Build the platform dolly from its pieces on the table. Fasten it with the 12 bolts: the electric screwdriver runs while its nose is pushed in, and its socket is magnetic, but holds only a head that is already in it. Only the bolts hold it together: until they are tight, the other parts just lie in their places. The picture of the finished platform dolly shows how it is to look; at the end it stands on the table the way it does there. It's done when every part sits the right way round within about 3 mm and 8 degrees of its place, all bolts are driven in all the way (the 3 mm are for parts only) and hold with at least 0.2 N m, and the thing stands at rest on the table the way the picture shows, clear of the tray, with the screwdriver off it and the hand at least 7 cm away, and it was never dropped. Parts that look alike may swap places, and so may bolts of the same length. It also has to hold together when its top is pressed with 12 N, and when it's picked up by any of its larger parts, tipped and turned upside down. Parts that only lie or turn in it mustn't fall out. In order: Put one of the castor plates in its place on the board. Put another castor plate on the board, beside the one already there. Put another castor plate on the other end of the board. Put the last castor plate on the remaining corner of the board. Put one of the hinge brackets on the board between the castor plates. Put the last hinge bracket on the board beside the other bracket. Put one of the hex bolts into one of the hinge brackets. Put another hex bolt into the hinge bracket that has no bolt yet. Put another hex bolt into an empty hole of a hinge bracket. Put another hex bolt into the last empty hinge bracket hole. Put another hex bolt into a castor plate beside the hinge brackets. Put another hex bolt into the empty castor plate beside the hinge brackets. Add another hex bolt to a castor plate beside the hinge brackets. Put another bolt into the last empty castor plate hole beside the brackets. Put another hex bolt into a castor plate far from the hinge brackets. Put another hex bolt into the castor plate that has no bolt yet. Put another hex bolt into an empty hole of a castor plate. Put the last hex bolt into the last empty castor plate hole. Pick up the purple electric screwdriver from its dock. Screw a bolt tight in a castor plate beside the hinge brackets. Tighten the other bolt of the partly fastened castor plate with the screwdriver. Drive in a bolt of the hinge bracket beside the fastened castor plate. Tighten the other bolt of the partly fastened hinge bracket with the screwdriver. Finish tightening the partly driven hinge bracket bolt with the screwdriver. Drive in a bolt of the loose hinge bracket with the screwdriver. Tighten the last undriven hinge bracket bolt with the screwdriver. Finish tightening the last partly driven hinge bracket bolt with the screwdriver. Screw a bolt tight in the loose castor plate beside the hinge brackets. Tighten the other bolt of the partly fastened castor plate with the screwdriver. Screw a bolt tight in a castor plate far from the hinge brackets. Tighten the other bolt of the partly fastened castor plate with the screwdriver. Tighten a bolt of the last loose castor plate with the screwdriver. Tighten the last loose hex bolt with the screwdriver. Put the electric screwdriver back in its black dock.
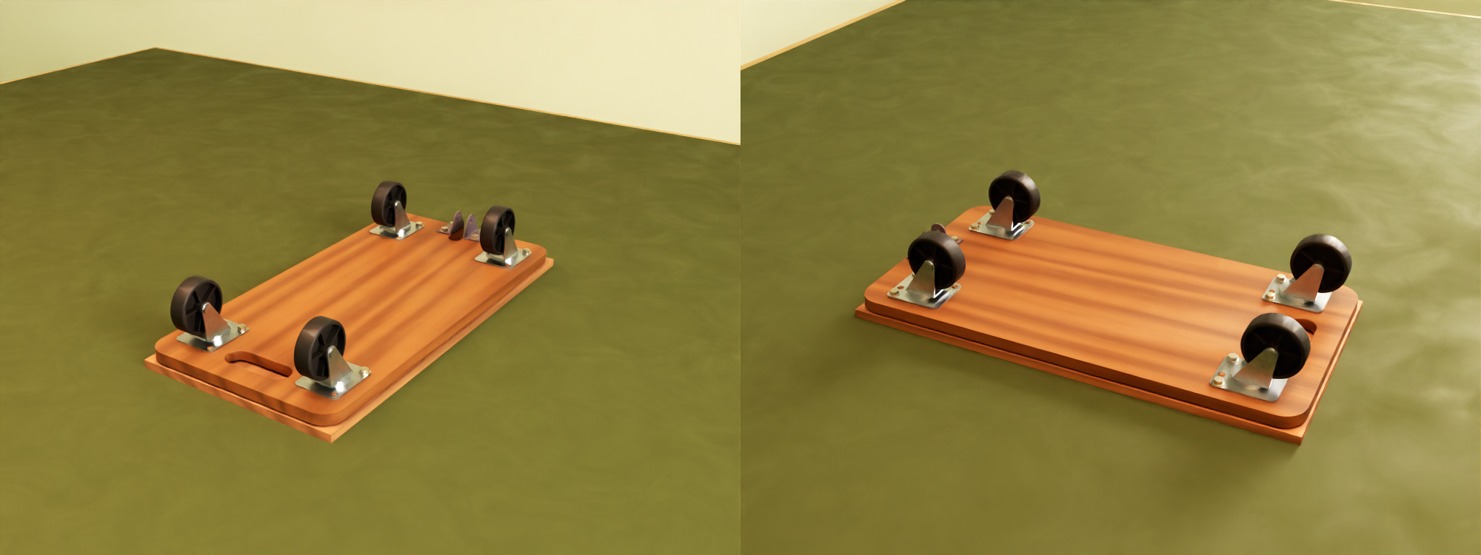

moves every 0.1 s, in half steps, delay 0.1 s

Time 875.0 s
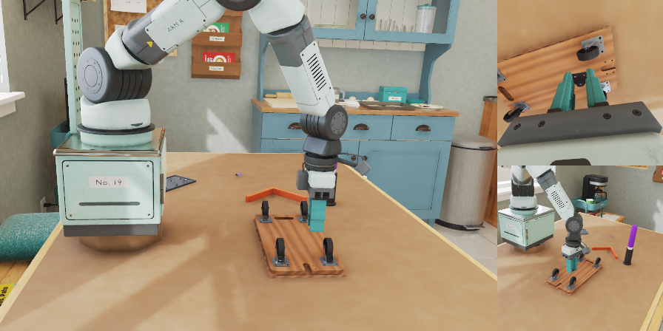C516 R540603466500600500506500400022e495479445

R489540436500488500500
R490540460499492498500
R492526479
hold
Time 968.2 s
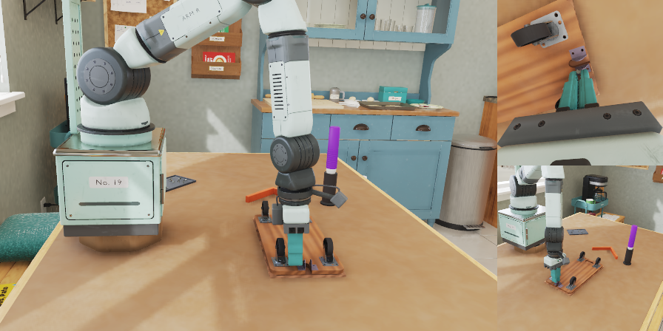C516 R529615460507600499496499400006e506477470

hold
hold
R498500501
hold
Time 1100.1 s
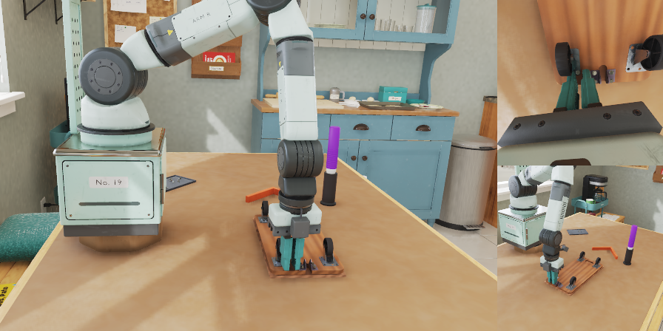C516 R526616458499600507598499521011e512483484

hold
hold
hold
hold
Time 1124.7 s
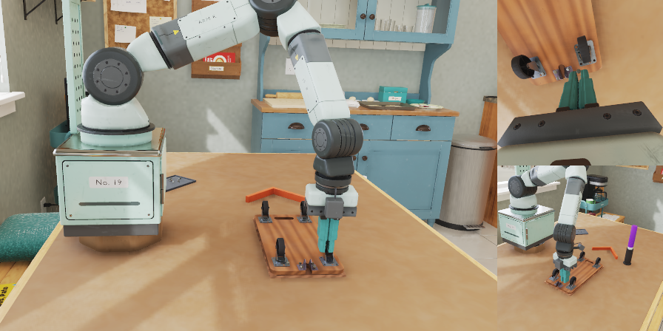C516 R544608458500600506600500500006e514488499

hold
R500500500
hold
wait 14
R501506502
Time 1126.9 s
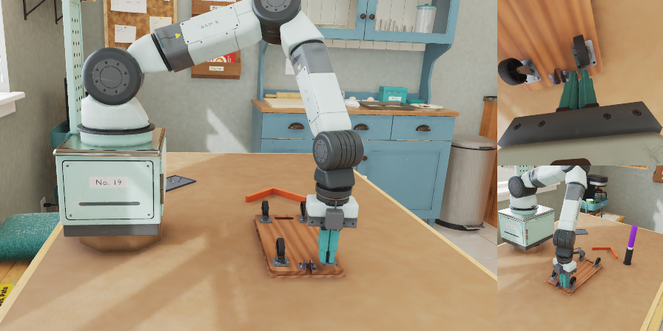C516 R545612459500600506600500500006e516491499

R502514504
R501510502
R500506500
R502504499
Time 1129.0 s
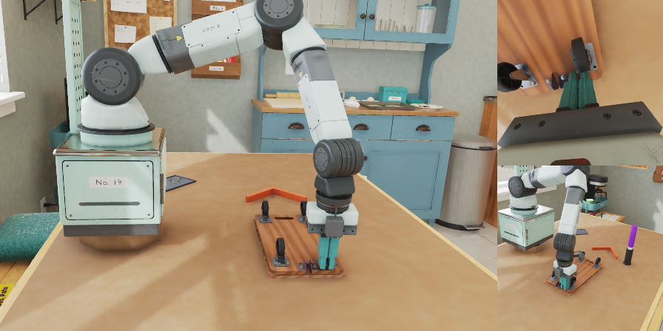C516 R545615459500600507600500500006e517493498

R500504500500500500515
R500502500500500500505
hold
hold
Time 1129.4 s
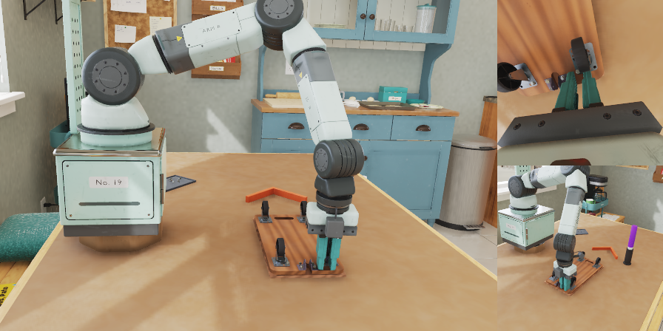C516 R545616459500600507600500500011e517493498

hold
hold
hold
hold
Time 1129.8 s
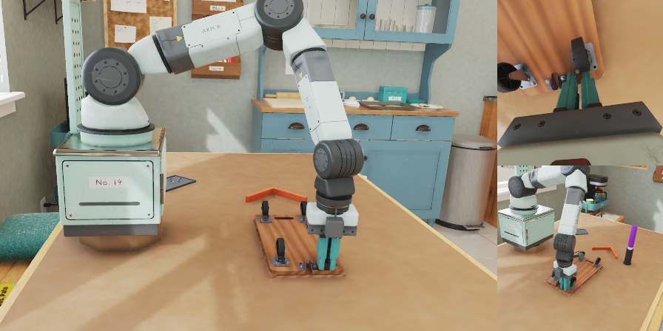C516 R545616459500600507600500500011e517493498

hold
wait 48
R500496500
R501490497
R500476496
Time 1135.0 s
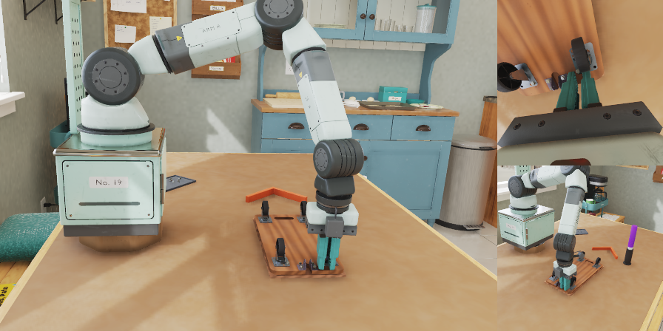C516 R545615459500600507600500500011e516493498

R501458497499498498500
R505444515498492496500
R513434545497482495500
R515440568497472493500
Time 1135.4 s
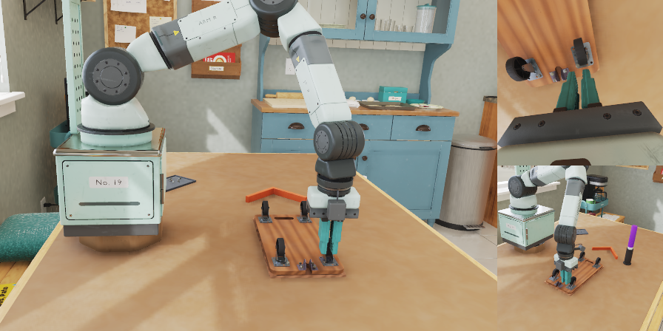C516 R547602465503600505600497509011e512484502

R517450585497466488500e462450556
R514466593497462488500
R510472599496460487500
R506476604496460487500
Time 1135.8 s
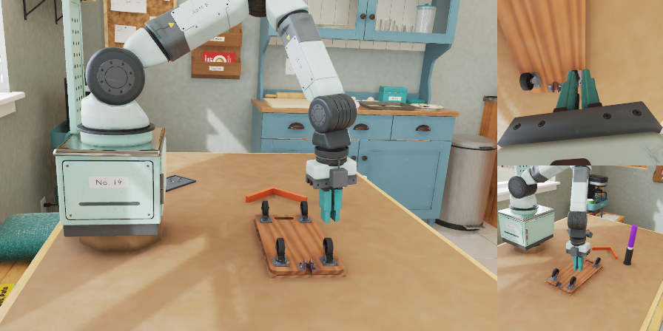C516 R549595485511599504592488536011e504474513

R500480606496460487500
R497484604496460487500
R493486601498458486500
R489486601498458486500
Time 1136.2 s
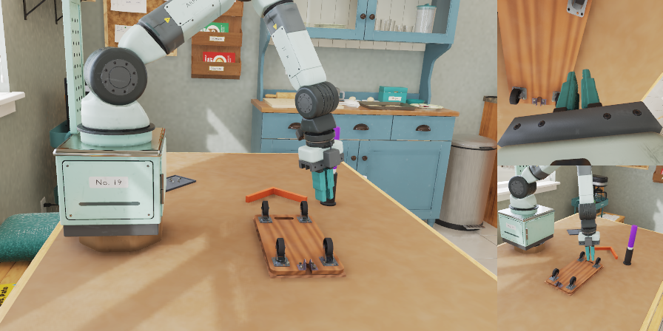C516 R548592504519598505578482559011e496466518

R481488604497458484500
R475490601498460486500
R471494596498462487500
R466496592498464487500
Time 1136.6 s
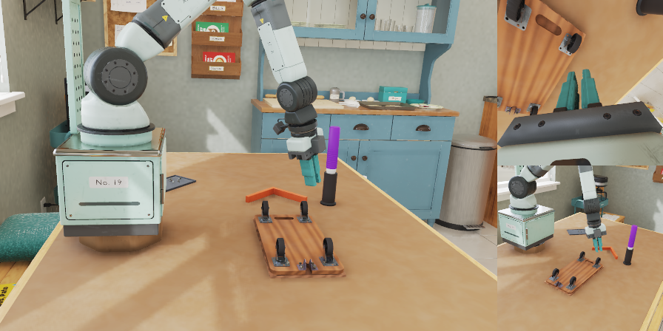C516 R544590526527596510555476580011e491460517

R465494584498466487500
R467492580498466487500
R463492584500464487500
R454494589501462484500
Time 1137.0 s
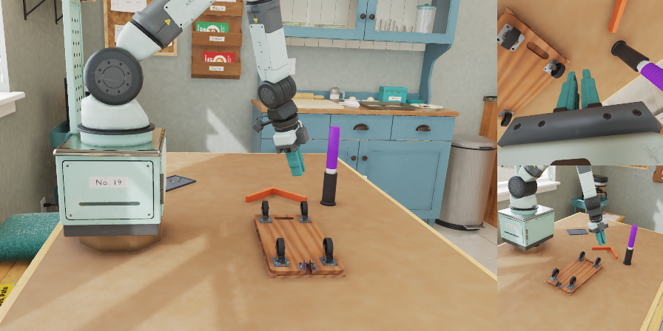C516 R536588543533593516530473592011e493460507

R445494593501458484500
R441498590501458484500
R434502589501458484500
R432502584501460484500
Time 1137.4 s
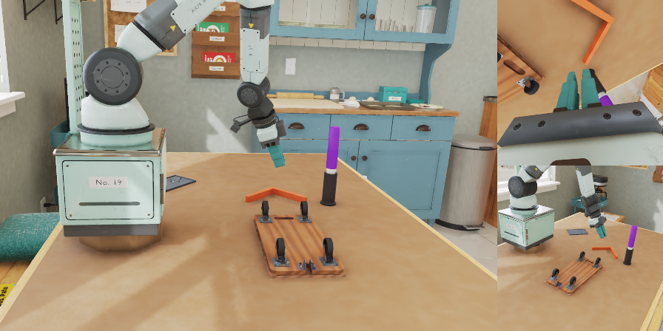C516 R524588562537589527498471596011e496463510

R425504585503458483500
R424506581503458483500
R419508577503460483500e507528548
R417506571503460483500
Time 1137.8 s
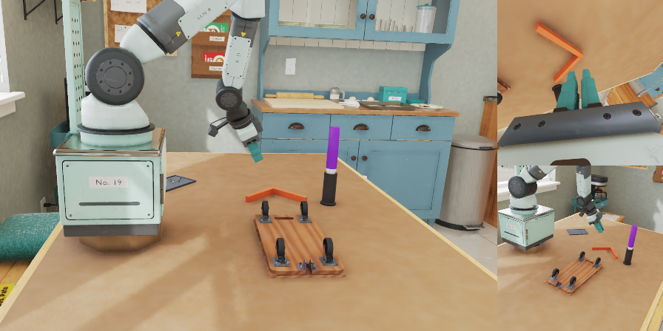C516 R507589579538583540466472590011e497468520

R413508564505460482500
R411508559505460482500
R409510551505460482500
R405510548507460481500
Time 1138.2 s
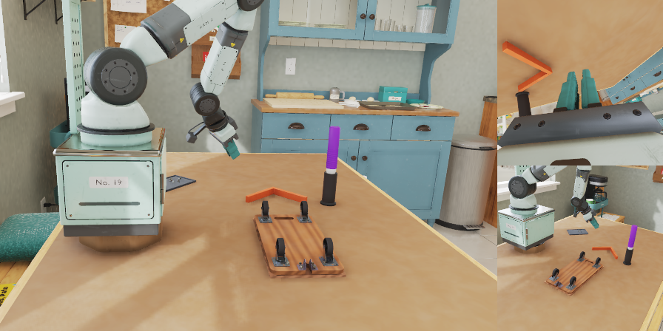C516 R488591592535577554438476574011e495474532

R404514544507460481500e487544564
R400516541507462483500
R396522537507462483500
R399528531507462483500
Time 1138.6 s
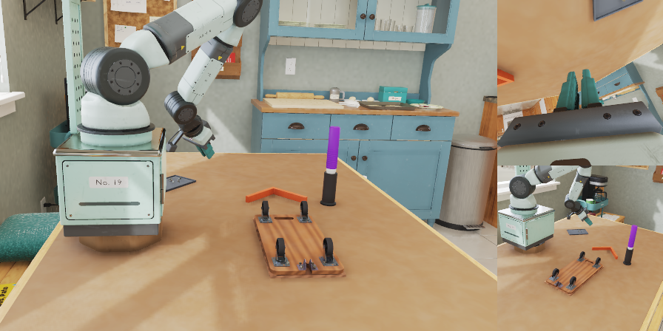C516 R467594601527570566417483552011e491483547

R402538523507464483500
R406548516508466485500e469584570
R421550511507472488500
R446546508507482492500
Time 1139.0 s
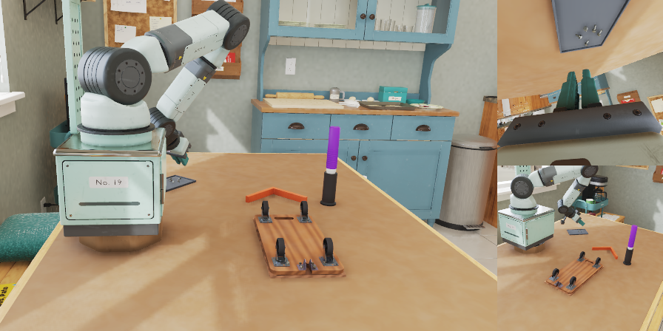C516 R448603605517563575405490530011e484499562

R471532505505490496500
R487514502
hold
hold
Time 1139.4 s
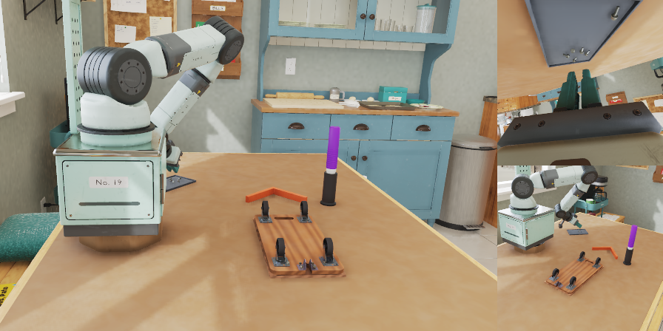C516 R444607605515562577404492525011e482505565

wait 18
R500502500
R500510500
R501520502
R502528504
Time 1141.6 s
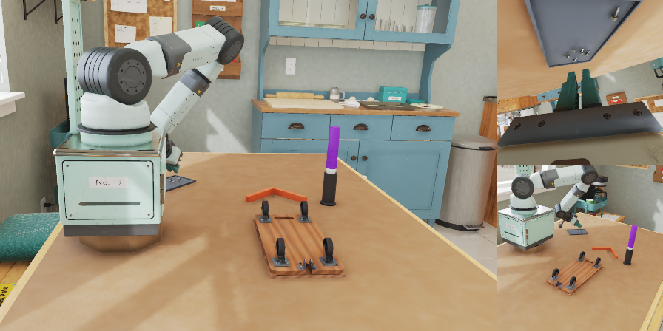C516 R444609605515562577404492525011e482507566

R502532504
R501526502
R501518497
R501510497
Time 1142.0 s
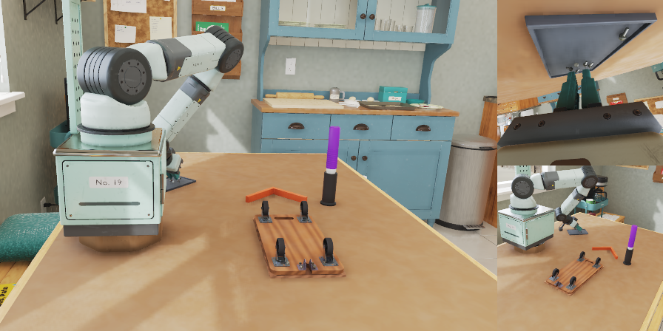C516 R444615606515562577404492525011e482512567

R500508500
hold
R500504500
hold
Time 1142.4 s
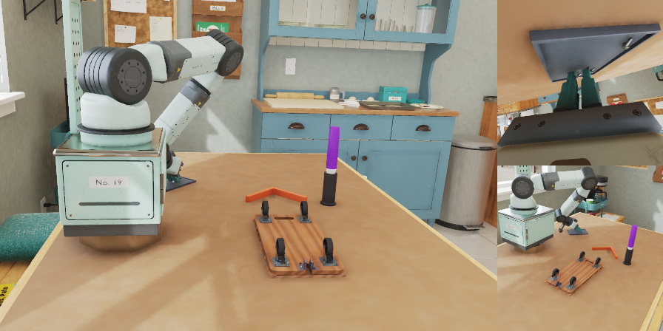C516 R444616606515562577404492525011e482513567

R502502499
R500502500500500500489
hold
hold
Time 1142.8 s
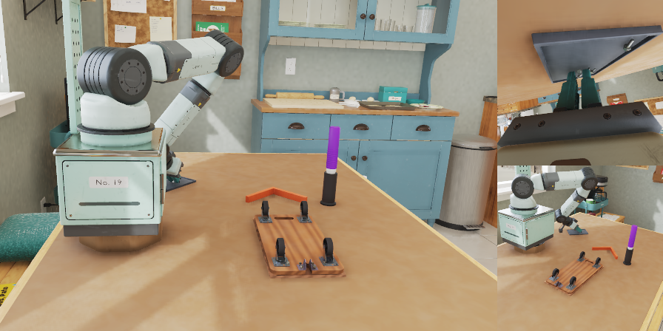C516 R444616606515562577404492526007e482513567

hold
R500500500
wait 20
R500496500
R502482499
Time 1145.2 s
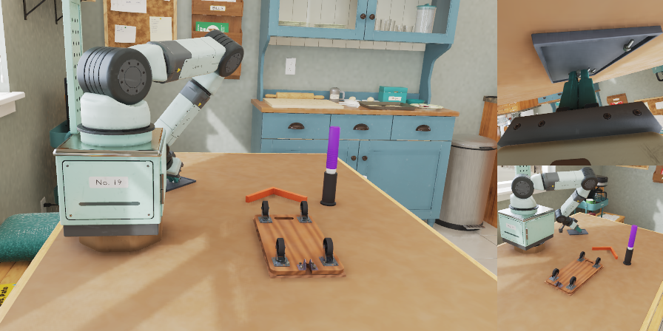C516 R444616606515562577404492525006e482513567

R508462498499504503500
R531442494496512506500
R554432487495520509500
R575436480494528514500
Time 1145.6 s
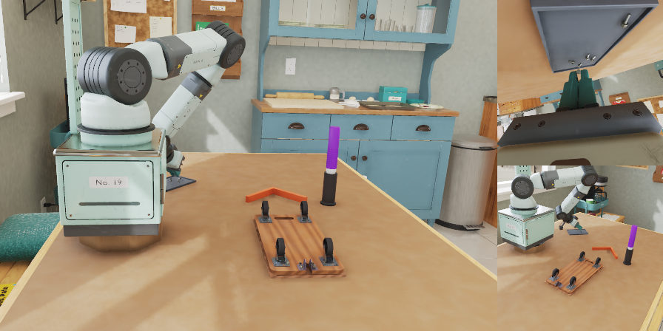C516 R449607605518563575406489531006e485500561

R586448472493534517500e547426426
R596460465493540519500
R601464456494542520500
R597470449494542520500
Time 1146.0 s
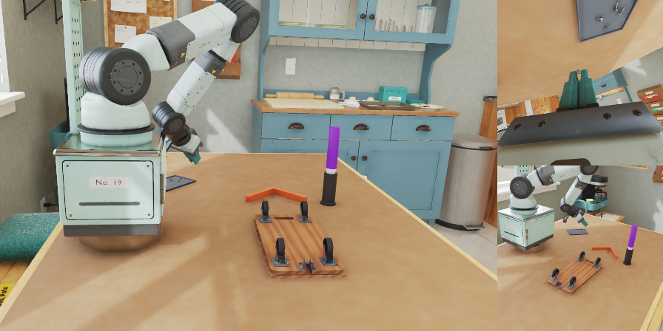C516 R467597598528570566419480555006e494485544

R594474441494542520500
R591478436496544520500
R591480430496546520500
R585484428497546521500e511460417
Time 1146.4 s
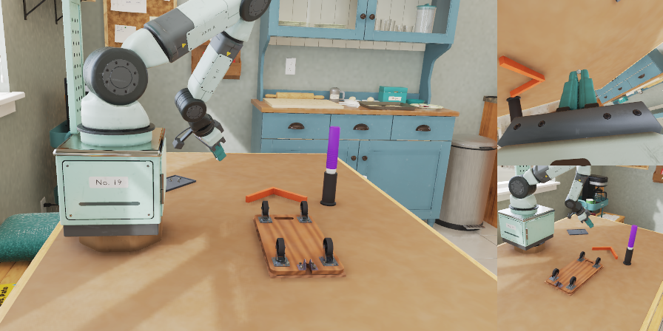C516 R487591585536577553444472578006e499474526

R585486423499548521500
R582488421499548521500
R574490418499548521500
R567490412501550520500
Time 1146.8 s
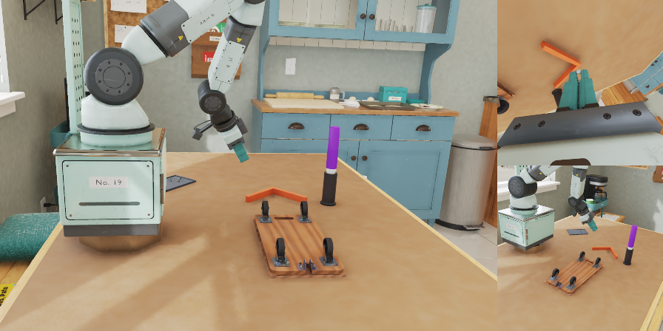C516 R505588569540583539479467592006e499466510

R560492407501550520500e489472432
R556492404501550520500
R554492401502550519500
R549496399502550519500
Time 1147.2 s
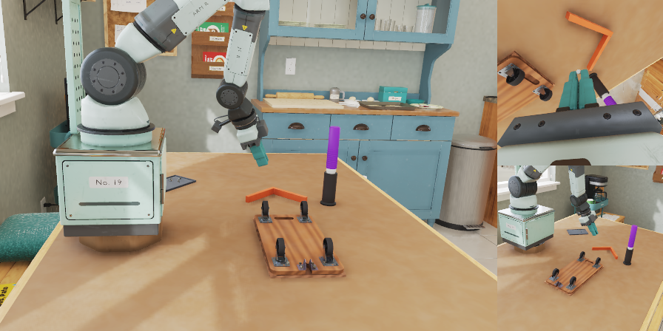C516 R518586549539589525519465592006e496460496

R543500400502550519500
R536502396502552519500
R528504396504552518500
R522504394504554518500e485488469
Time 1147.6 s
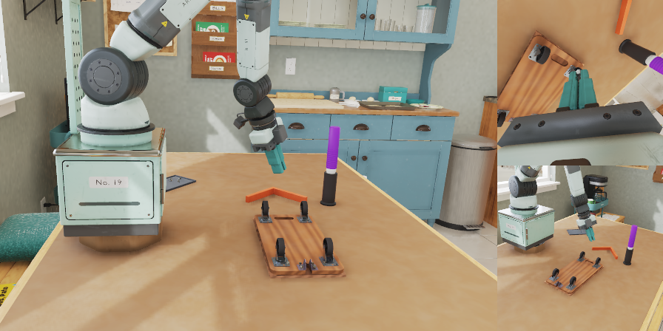C516 R526586527533593514556468577006e492456488

R516506395504552518500
R511508395506552517500
R505512395505550515500
R499512405504546513500e498498561
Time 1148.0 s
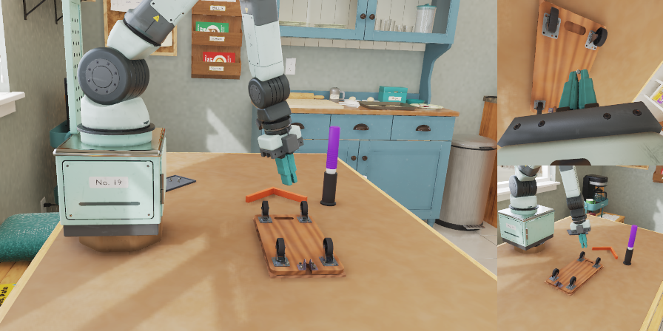C516 R530588505525597507584475548006e489455487

R495510416503542512500
R491512416503540512500
R484520408504546513500
R482524402505552515500
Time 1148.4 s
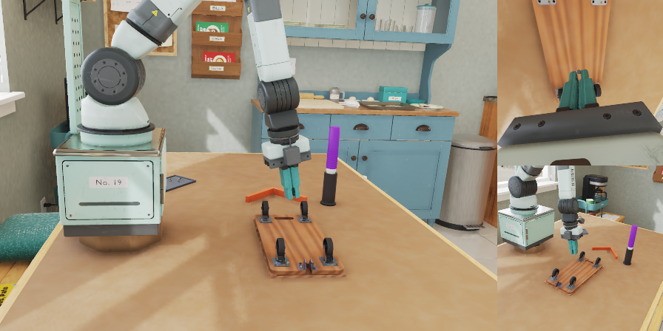C516 R528590486517598504597482519006e492457496

R478530399508554516500
R474538404507552514500
R466548410507550514500
R464556424506544513500
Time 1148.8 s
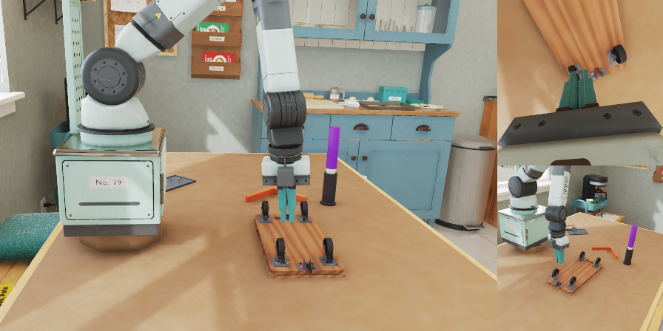C516 R522599463506600505597495475006e501466490

R472556447503530507500
R481548469502518504500
R491528486501508502500
hold
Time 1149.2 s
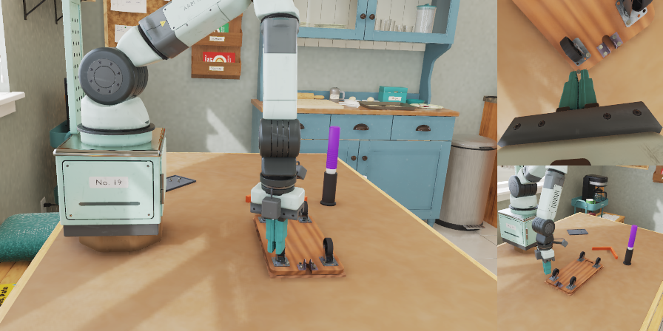C516 R518609455503600506591500460006e507474481

hold
hold
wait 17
R500508504
R498518510
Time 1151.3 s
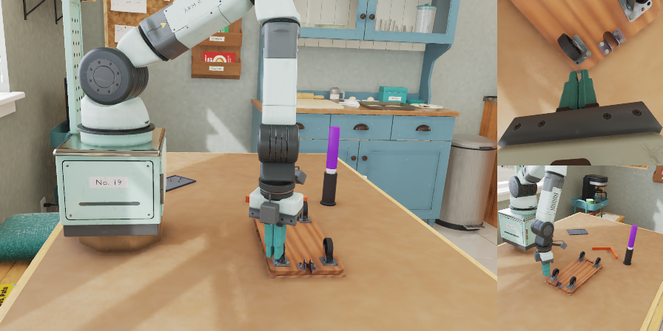C516 R518609456503600506592500460006e507475481

R500522509
R503520505
R504514503
R501510502
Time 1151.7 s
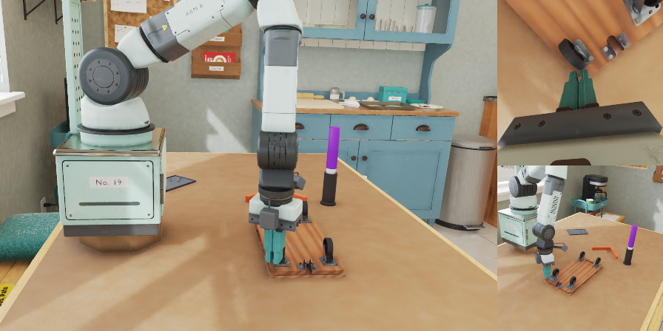C516 R518613457503600506592500460006e508477479

R501508502
R501506502
R502504499
hold
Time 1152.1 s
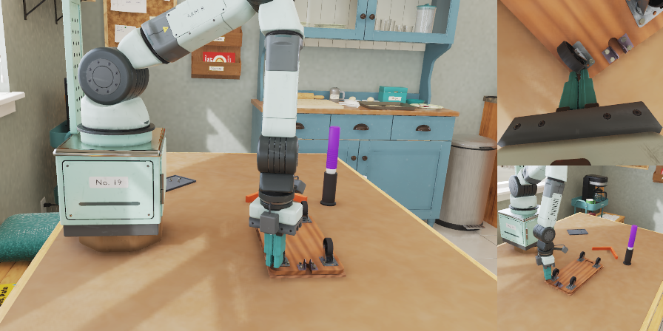C516 R518614458503600506592500460006e509478479

hold
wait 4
R500502500
hold
R498504501
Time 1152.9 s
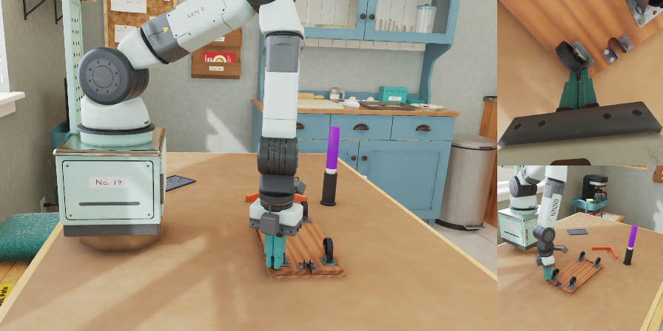C516 R518615457503600506592500460006e509479478

hold
hold
hold
hold
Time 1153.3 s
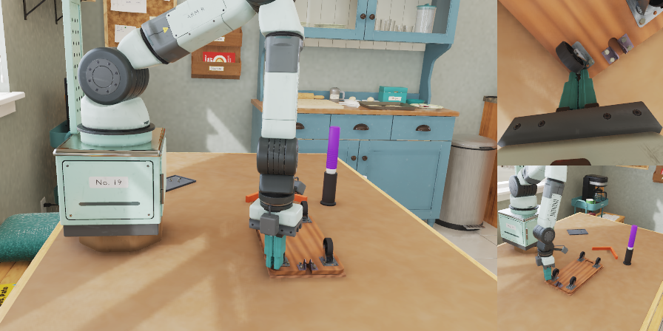C516 R518615457503600506592499460006e509479478

hold
hold
hold
hold
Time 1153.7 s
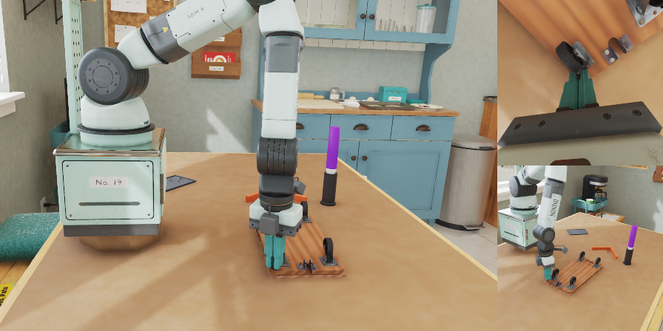C516 R518615457503600506592499460006e509479478

R497504499501502502515
R497504499501502502505
hold
hold
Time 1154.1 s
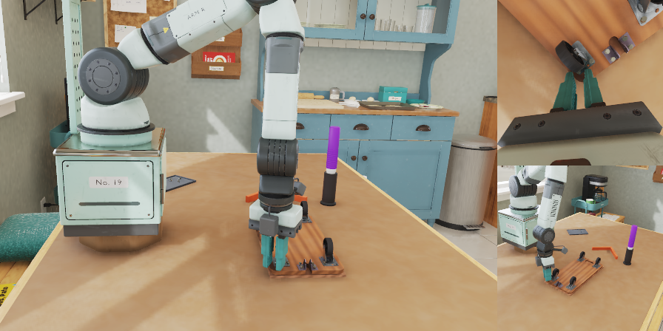C516 R518615457503600506591500459021e509479478

hold
hold
hold
hold
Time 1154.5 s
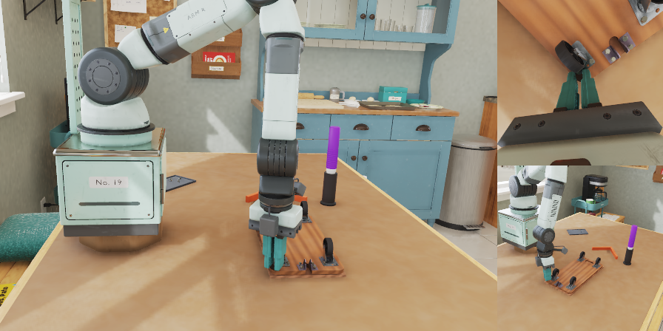C516 R518615457503600506591500459011e509479478

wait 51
R500494500
R499486498
R499472498500498500500
R500456500
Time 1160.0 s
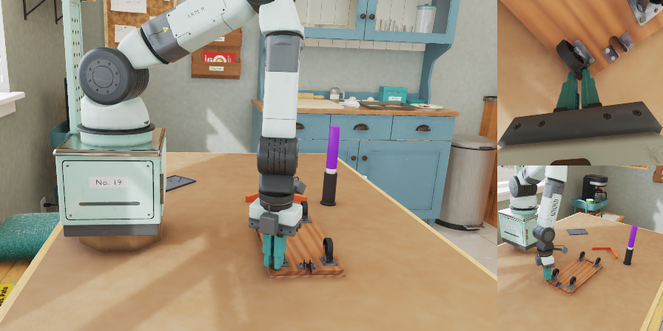C516 R518612457503600507591500459011e508477480

R509446518497496504500
R520442546498494510500
R530448572497490512500
R534460584494488516500
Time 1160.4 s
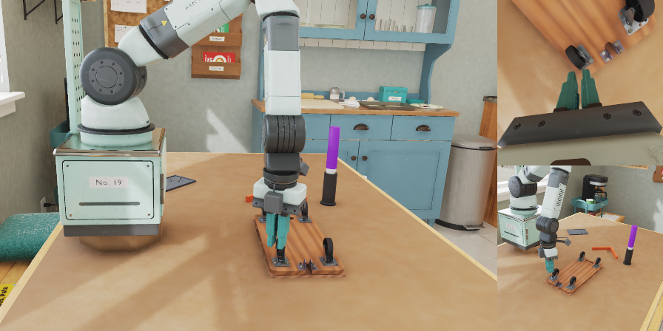C516 R521601465497600505593505463011e505471497

R534470594493486517500
R529480597492486515500
R523484602492486515500e474520612
R514486602491488513500
